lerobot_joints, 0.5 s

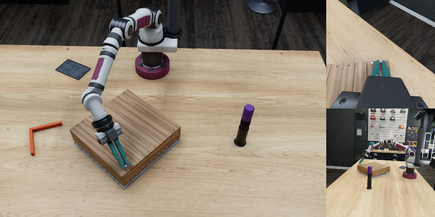R joints 17 61 57 32 57 -99, 632 -51 120, 48 42 -77, 64 -77 -2, 6. Camera 1241 123 1080, -67 -4 -74, -5 100 -1
{"j1.pos": 16.7, "j2.pos": 60.8, "j3.pos": 57.2, "j4.pos": 31.6, "j5.pos": 57.0, "j6.pos": -99.0, "grip.pos": 8}

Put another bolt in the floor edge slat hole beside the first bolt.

{"j1.pos": 16.6, "j2.pos": 61.1, "j3.pos": 56.9, "j4.pos": 31.8, "j5.pos": 56.8, "j6.pos": -99.1, "grip.pos": 0}
